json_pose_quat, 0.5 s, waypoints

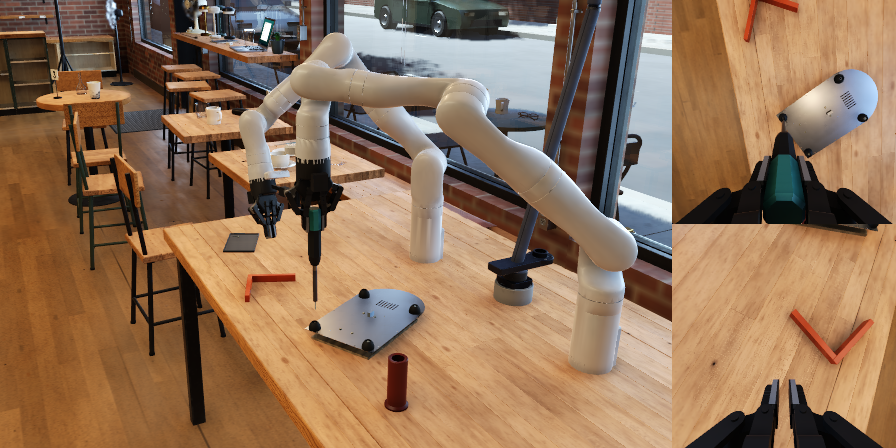R 495 -482 872, 1 37 -93, 89 42 18, 10. L 556 -41 1056, -1 0 -100, -99 13 1, 27. Camera 1146 1254 1576, -42 -84 -35, -90 44 0
{"right": {"position": [0.495, -0.482, 0.872], "rotation": [0.094, -0.514, -0.837, -0.163], "gripper": 0.010}, "left": {"position": [0.556, -0.041, 1.056], "rotation": [0.002, 0.660, -0.751, -0.002], "gripper": 0.027}}

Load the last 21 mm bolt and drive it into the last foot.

{"right": {"position": [0.507, -0.604, 0.868], "rotation": [-0.012, -0.480, -0.875, -0.064]}, "left": {"position": [0.558, -0.040, 1.038], "rotation": [0.000, 0.660, -0.751, -0.001], "gripper": 0.017}}
